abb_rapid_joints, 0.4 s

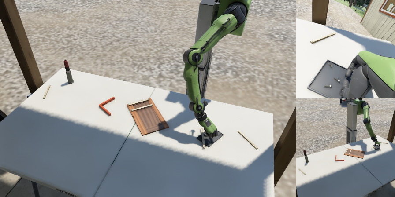R joints -50 51 64 18 78, 123 -544 26, 4 19 -98, 91 -42 -4, 2, tips 18 34 106, 18 60 108, 7 43 74, -10 40 66. Torso joints 841. Base. Camera 230 -1633 1197, -33 68 -65, 90 43 -1
MoveAbsJ [-49.7,51.3,64.4,18.3,78.0], vmax, fine, tool0;
g_MoveTo 1.9;
Set_thumb [17.6,34.4,106.2];
Set_index [18.2,59.5,108.1];
Set_middle [6.5,43.1,73.9];
Set_ring [-10.2,40.4,66.4];
Set_torso [841.0];
Set_base [0.0,0.0,0.0];

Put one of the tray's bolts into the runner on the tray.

MoveAbsJ [-48.0,49.2,64.3,17.3,75.9], vmax, fine, tool0;
g_MoveTo 2.2;
Set_thumb [17.6,34.1,106.4];
Set_index [18.1,59.3,108.1];
Set_middle [5.7,43.3,74.5];
Set_ring [-10.2,40.4,66.5];
